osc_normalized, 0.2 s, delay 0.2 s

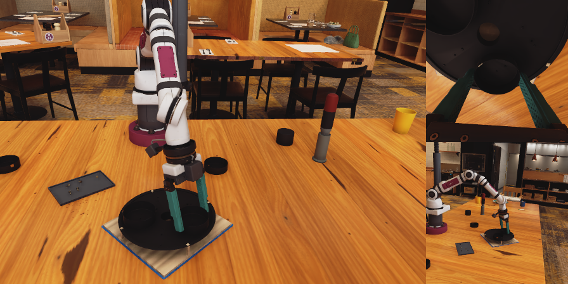R 524 107 51, 16 17 -97, -69 73 1, 72. Camera 1101 59 519, -89 13 -44, 13 99 4

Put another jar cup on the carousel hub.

[0.006, 0.002, 0.003, 0.000, 0.000, 0.000, -1.00]
